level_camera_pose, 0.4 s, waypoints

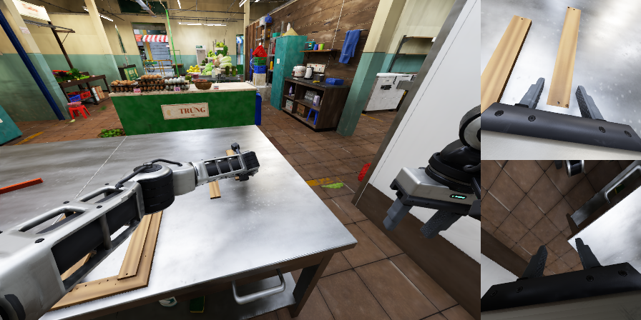R 333 285 201, 0 100 0, -97 0 26, 54. L -8 440 578, -16 72 67, 97 0 24, 60. Base. Head 11 33. Camera 1216, 0 54 84, 100 0 0
R583571300500600500403500526054 L498610395484572567597500524060 B500500500 E500500

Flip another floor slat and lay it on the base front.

L498609395484572567597500524028
